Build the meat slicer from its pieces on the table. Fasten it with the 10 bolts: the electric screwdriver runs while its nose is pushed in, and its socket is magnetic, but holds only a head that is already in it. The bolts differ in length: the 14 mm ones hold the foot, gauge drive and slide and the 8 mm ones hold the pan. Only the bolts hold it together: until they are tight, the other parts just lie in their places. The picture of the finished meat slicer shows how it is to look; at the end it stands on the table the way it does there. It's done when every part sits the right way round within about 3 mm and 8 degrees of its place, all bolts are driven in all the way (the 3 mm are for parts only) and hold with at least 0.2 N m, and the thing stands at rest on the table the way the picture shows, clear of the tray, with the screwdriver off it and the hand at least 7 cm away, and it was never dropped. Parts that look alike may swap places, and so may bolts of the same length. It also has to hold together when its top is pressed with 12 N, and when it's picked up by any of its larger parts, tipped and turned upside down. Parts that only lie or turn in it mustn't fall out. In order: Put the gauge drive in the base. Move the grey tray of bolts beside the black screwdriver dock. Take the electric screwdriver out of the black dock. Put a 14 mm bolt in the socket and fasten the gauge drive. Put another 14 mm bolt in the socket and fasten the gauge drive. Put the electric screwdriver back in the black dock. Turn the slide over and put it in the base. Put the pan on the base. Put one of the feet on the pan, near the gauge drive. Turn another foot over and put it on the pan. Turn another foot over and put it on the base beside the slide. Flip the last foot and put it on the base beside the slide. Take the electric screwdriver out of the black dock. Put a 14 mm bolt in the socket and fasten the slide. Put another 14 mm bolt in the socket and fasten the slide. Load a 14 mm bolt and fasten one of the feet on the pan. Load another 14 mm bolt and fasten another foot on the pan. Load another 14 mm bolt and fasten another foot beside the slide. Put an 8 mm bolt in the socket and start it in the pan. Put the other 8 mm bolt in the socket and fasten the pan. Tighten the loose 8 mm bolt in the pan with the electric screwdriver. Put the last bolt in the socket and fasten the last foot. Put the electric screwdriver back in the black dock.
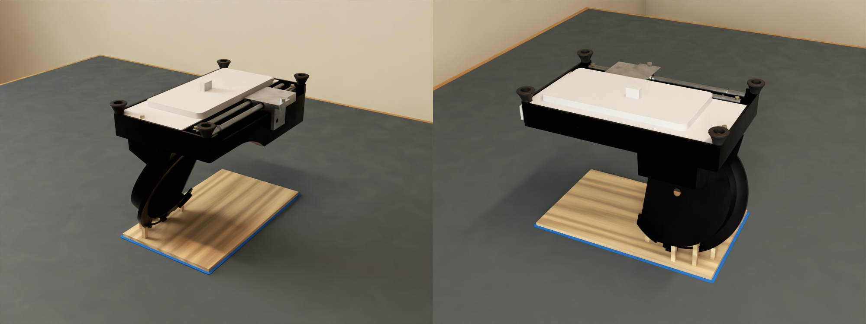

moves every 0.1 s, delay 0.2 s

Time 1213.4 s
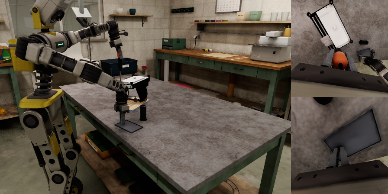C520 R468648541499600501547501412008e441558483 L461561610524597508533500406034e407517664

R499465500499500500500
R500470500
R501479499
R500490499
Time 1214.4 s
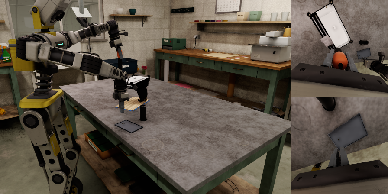C520 R467630541499600500547500412008e443548478 L461561610524597508533500406034e407517664

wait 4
L500500500
hold
L499501500
hold
hold
hold
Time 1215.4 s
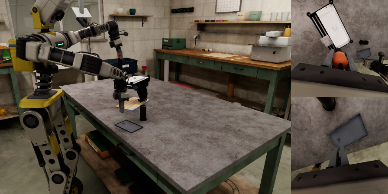C520 R467630541499600500547500412008e443548478 L461561610524597508533500406034e407517664

hold
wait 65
R500504500500501500500 L500501500
R500510500500503500500 L500502500
R500520501500505500500 L501503500
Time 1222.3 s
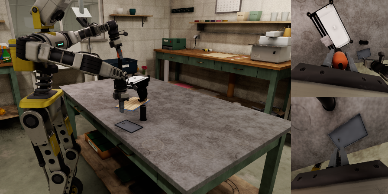C520 R467630541500600500547500412008e443548478 L461561610524597508533500406034e407517664

R500529501500506500500 L501505500
R500531500500505500500e497516509 L500505500
R500528500500504500500 L500504500
R500522501500503500500 L500504500
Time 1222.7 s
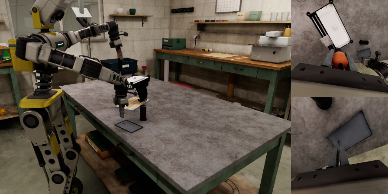C520 R467640541499600500540500409008e442553480 L461562610524597508533500406034e407517664

R500515500
R499509501
R500506500
R500504500
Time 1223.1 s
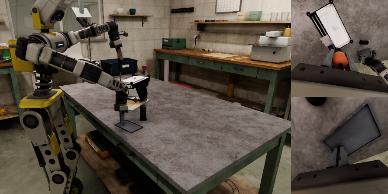C520 R467648541499600500537500407008e441558484 L461562610524597508533500406034e407517664

R500502500500500500503 L501504500
R500501500501500500503
R500501500500500500496 L500504501
hold
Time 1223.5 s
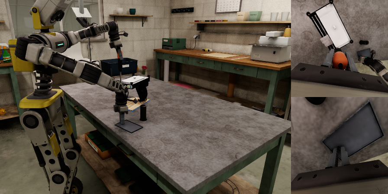C520 R467649541499600500537500407011e440560484 L461562610524597509533500406034e407517664

hold
R500501500
hold
hold
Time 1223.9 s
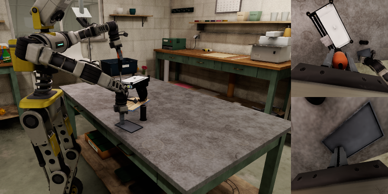C520 R467649541500600500537500407004e440560484 L461562610524597508533500406034e407518664

hold
L500504500
R501501501
R502501501
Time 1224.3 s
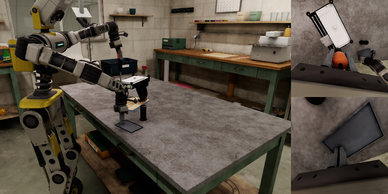C520 R467649541500600500537500407004e440560484 L461562610524597508533500406034e407518664

R503501501 L501504500
R503501501
R503501501501500500495
hold
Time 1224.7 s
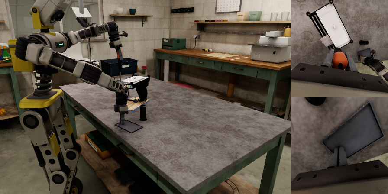C520 R468649541499600500537500407004e440560484 L461562610524597508533500406034e407518664

R501501501500500500500
hold
R500501500
L500504500
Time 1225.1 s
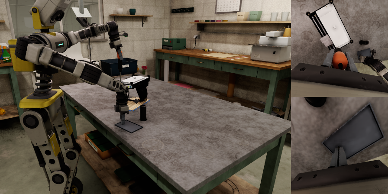C520 R468649541499600500537501407002e440560485 L461562610524597508533500406034e407518664

hold
hold
L501504500
hold
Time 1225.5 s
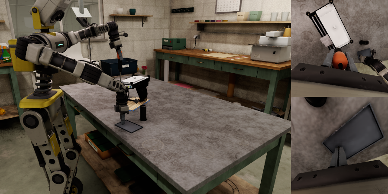C520 R468649541499600500537501407002e440560485 L461562610524597508533500406034e407518664

L500504500
L500504500500500500500
hold
hold
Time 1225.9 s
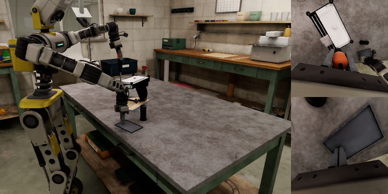C520 R468649541499600500537501407002e440560485 L461563610524597509533500406034e407518664

hold
hold
hold
hold
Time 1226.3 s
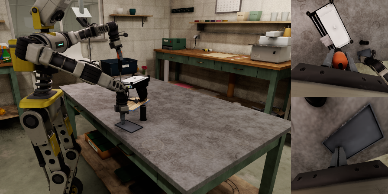C520 R468649541499600500537501407002e440560485 L461563609524597509534500406034e407518664

hold
hold
hold
hold
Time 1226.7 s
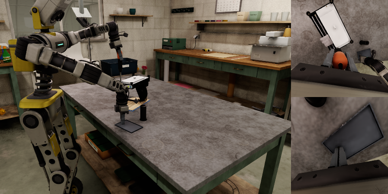C520 R468649541499600500537501407002e440560485 L461563609524597509534500406034e407518664

hold
hold
hold
hold
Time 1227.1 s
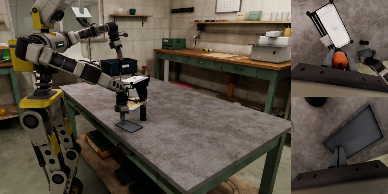C520 R468649541499600500537501407002e440560485 L461563609524597509534500406034e407518664

hold
hold
hold
hold
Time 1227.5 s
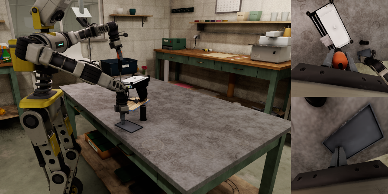C520 R468649541499600500537501407002e440560485 L461563609524597509534500406034e407518664

hold
hold
L500503500
L500500500
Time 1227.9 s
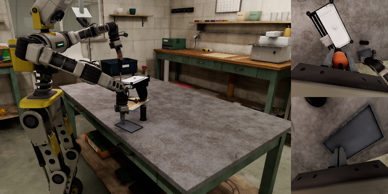C520 R468649541499600500537501407002e440560485 L461563609524597509534500406034e407518664

L500495500
L501491500
L501483500
L501477499
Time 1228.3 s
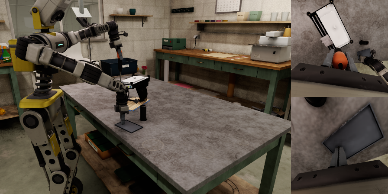C520 R468649541499600500537501407002e440560485 L461562609524597509534500406034e407517664

L502477501
L504479504
L511485511
L518491518e498497501
